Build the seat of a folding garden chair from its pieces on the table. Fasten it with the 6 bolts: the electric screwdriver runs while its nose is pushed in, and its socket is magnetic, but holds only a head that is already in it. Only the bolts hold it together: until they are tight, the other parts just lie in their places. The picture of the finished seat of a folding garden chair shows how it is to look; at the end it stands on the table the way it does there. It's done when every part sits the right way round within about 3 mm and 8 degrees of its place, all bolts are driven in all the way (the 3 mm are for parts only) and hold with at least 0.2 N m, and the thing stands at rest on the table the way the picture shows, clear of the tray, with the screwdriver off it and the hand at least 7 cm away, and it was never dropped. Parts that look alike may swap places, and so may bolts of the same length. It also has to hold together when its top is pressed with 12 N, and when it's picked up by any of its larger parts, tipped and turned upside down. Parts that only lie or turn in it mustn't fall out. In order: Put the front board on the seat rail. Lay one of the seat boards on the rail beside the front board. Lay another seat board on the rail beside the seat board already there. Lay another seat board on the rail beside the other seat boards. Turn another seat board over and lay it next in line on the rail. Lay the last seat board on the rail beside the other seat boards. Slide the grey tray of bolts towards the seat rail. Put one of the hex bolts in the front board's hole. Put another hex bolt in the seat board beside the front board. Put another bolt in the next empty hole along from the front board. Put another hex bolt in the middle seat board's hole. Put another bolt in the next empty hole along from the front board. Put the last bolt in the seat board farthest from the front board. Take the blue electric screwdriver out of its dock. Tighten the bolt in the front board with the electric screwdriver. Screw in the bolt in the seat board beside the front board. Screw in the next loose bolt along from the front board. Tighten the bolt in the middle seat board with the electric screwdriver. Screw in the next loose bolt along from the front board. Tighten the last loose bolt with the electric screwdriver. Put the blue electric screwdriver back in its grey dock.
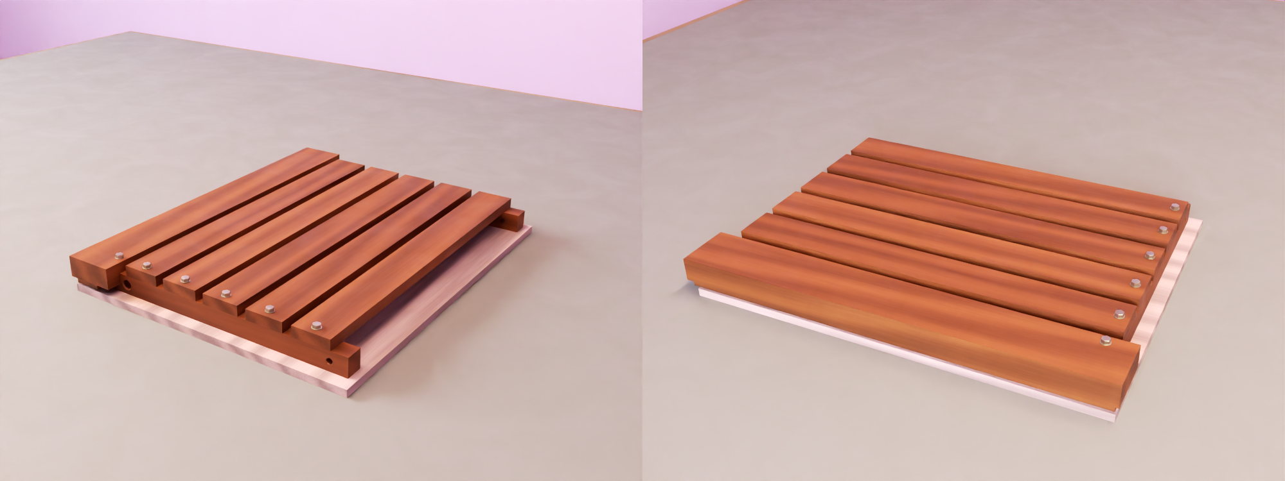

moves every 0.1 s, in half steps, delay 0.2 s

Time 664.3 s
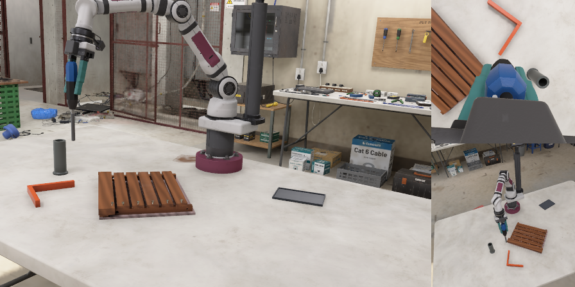C514 R403547569487597477412500548031

R563510415498472500500
R561516415498472500500
R561522417500472500500
R561524419498472500500
R558528421498472498500
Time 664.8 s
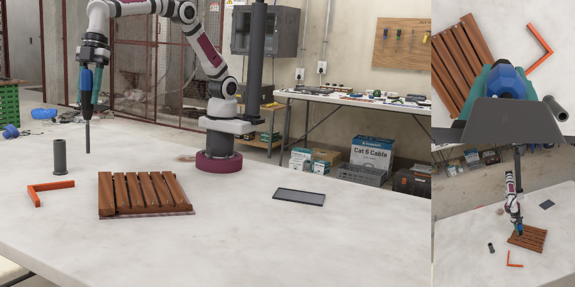C514 R420550547494597475403500524031

R554530422498472498500
R550536424498474500500
R547544431498478500500
R539546446498482500500
R527542465498488500500
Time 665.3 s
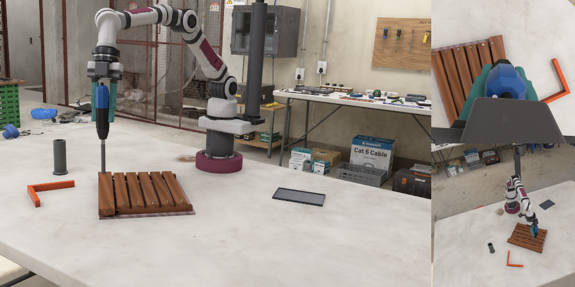C514 R436558526501597475400501499031

R514532482498494500500
R505522493
R500512500
R500504502
hold
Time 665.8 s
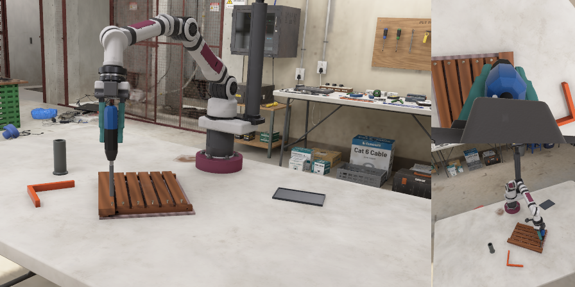C514 R442568518504596474401501489031

hold
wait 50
R500502500500498500500
R502508500
R502512500
R502514502
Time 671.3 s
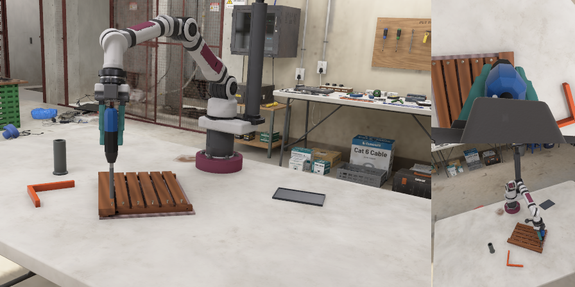C514 R442570518504596474401501488031

R502512500
R502508500
R502510500500500500500
R500512498
R500512498
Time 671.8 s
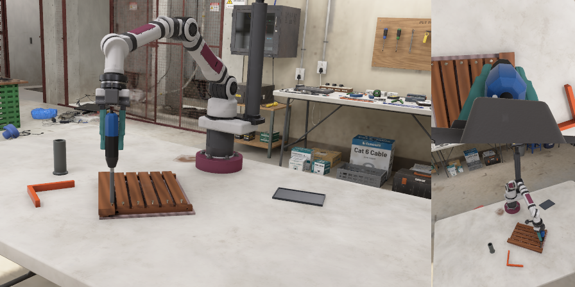C514 R443572518503596473401500488031

hold
hold
R500506500
hold
hold
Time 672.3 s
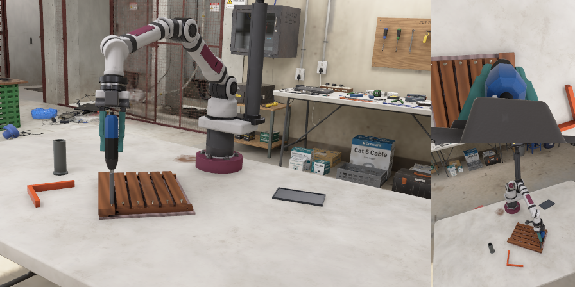C514 R443573518503596474401500488031

R500508498
hold
R500508500
hold
R500508498
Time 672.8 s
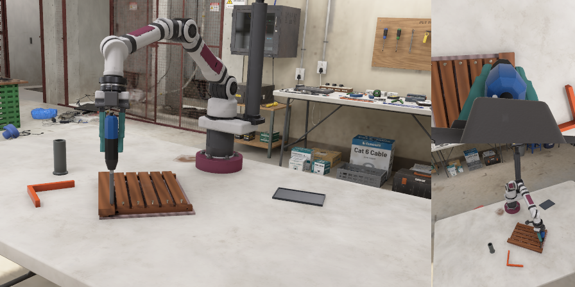C514 R443574518504597474401500488031

hold
R500508500
hold
hold
hold
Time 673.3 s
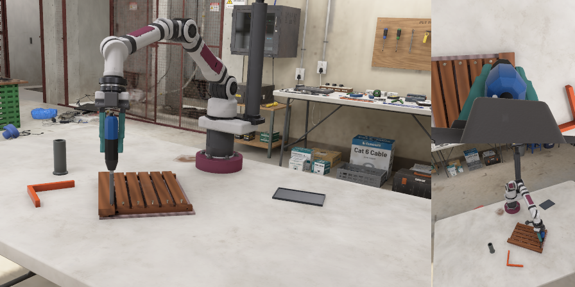C514 R442574518504596474401501488031

hold
hold
hold
hold
hold
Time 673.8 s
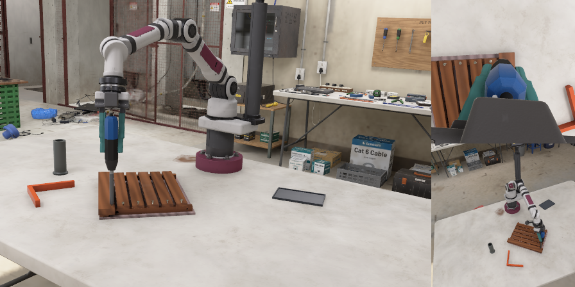C514 R442574518504596474401501488031

R500508500
hold
R502506502
hold
hold
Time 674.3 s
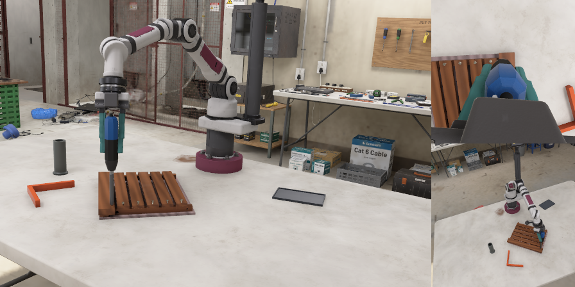C514 R442574518504596474401501488031

R500508500
hold
R502508500
hold
hold
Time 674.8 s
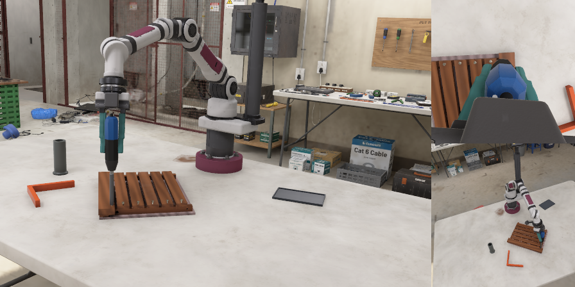C514 R443574518504596473401500488031

hold
R500508498
hold
hold
hold
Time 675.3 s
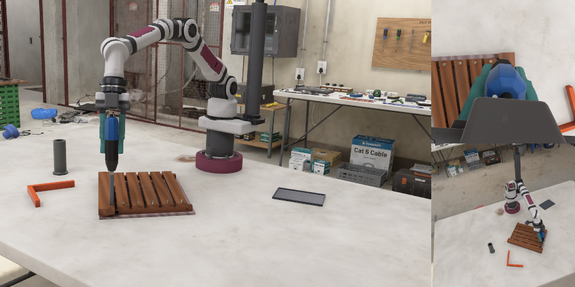C514 R443575518503596474401500488031

hold
hold
hold
R500508500
hold
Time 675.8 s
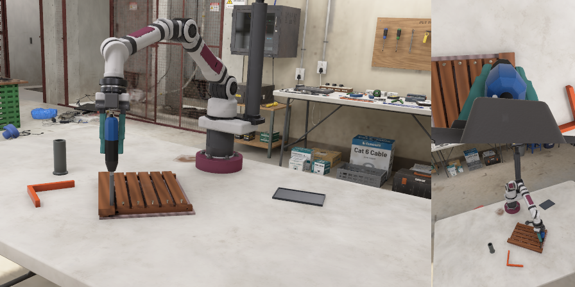C514 R443575518503596474401500488031

hold
R502508500
hold
hold
hold
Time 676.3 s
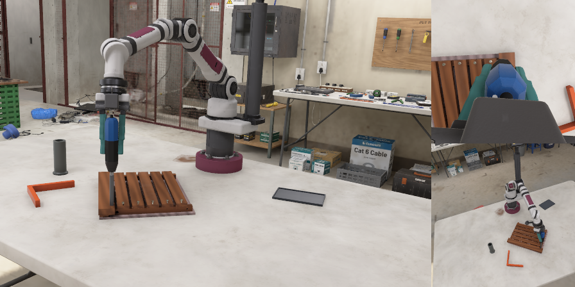C514 R443575518503596474401500488031

hold
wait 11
R502506500
R502502500
R502498502
R502496502500496498500
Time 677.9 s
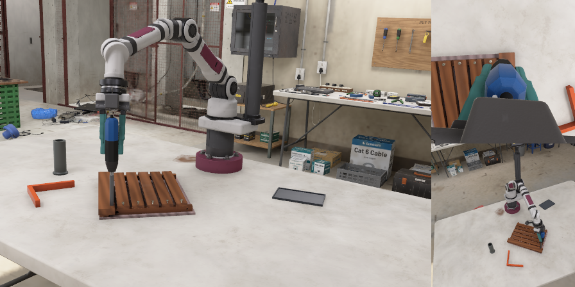C514 R443575518503596474401500488031

R502494502500492498500
R502490502500492498500
R502482502500494498500
R500480500
R500486500500498500500
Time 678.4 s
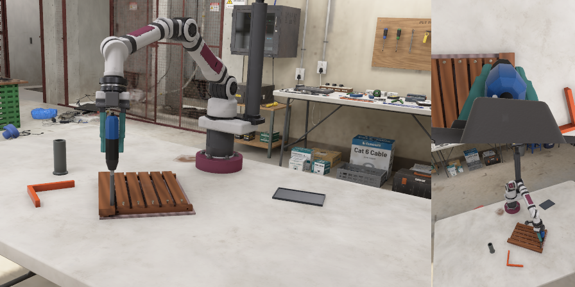C514 R443574519504596473401500484031

R500492500
hold
hold
hold
hold
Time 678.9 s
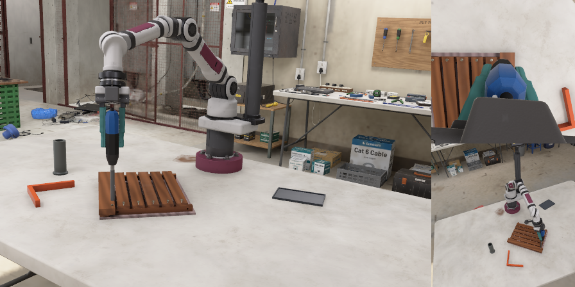C514 R443571519505596474402501482031

hold
hold
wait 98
R508494501500504500500
R516492502500510500500
R526494505500508500500
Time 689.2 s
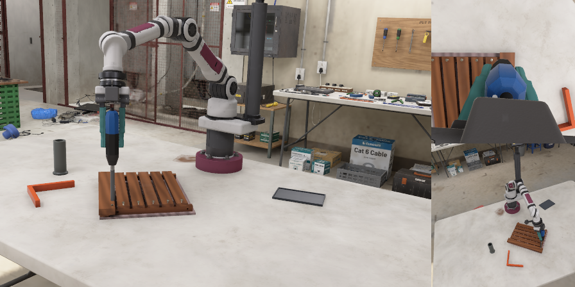C514 R443571519505596474402501482031

R531500506500506500500
R524506505
R512510503
R504510502
R502508502
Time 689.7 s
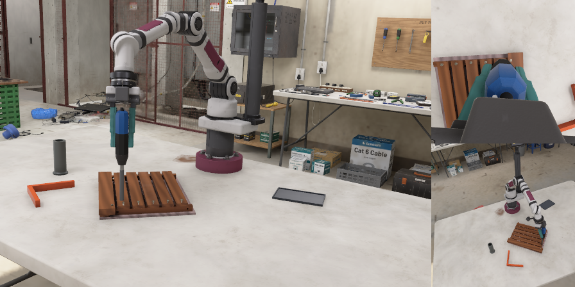C514 R449571520503596473401500488031

R500510502
R500514502
hold
R502510500
hold
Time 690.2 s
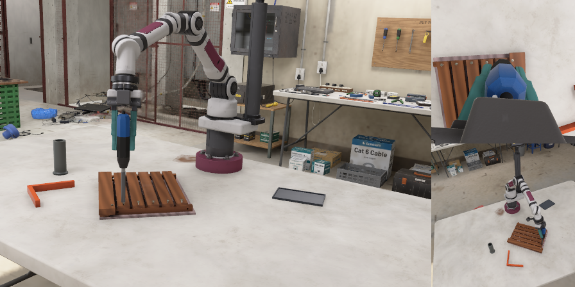C514 R449573520503596473401500488031

R500510498
hold
hold
R500508500500500500500
hold
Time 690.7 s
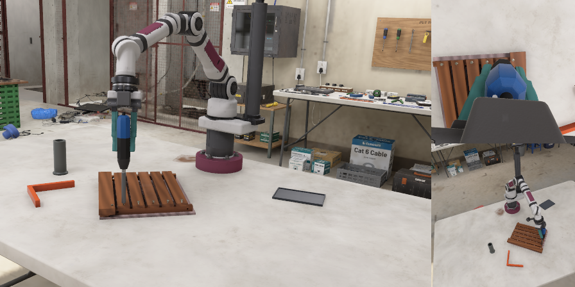C514 R450573520504596474401501488031

hold
R498508500
hold
R500508500
hold
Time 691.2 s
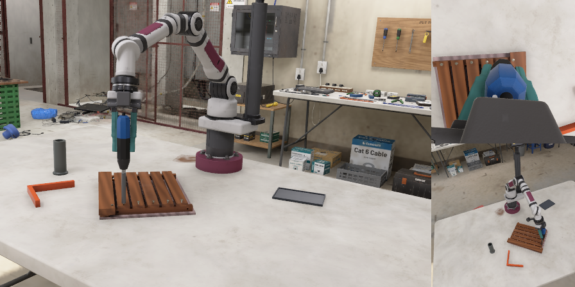C514 R450574520504596474401501488031

hold
hold
R502508500
hold
R500508500
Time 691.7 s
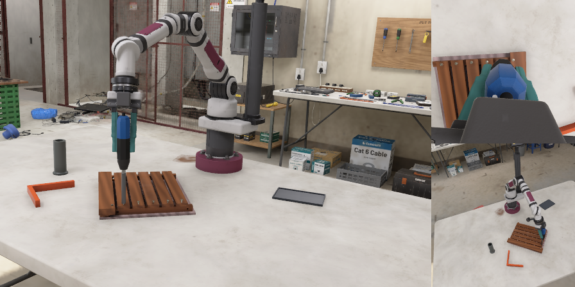C514 R450574520504596474401501488031

hold
hold
R500508500
hold
hold
